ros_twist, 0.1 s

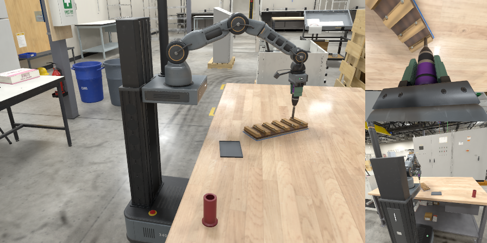R 653 92 172, 5 2 -100, -26 97 1, 36. Base. Camera 436 -1423 616, -23 90 -38, 97 24 -3

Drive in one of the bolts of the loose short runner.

twist: {linear: {x: 0.000, y: 0.000, z: 0.000}, angular: {x: 0.00, y: 0.00, z: 0.00}}
gripper: {position: 0.025}
cmd_vel: {linear: {x: 0.000, y: 0.000}, angular: {z: 0.00}}
